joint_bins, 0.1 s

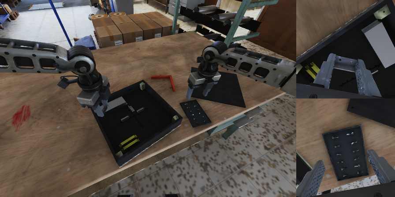R joints 73 41 -81 81 -103 86 26, 511 -232 856, 0 -1 -100, 25 -97 1, 76. L joints 101 42 -115 110 -88 71 -37, 409 168 891, 0 0 -100, 97 -23 0, 35. Torso joints 403. Base. Head -1 48. Camera 119 -1 1274, 67 -1 -75, -1 -100 0

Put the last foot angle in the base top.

128 128 128 128 128 129 128 175 129 122 126 125 130 126 105 45 127 128 128 128 128 128
